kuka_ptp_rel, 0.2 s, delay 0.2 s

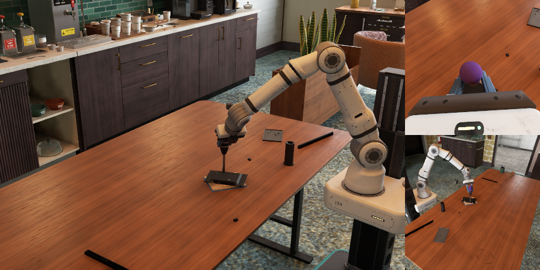R joints 47 23 108 -53 49 108, 327 -487 162, -31 -56 -77, -87 49 0, 37. Torso joints 380. Base. Camera 1685 611 930, -69 -62 -39, -67 74 0

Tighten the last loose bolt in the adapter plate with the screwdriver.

PTP_REL {A1 -0.07, A2 -0.34, A3 0.04, A4 0.19, A5 0.21, A6 -0.24}
GRIP(0.9)
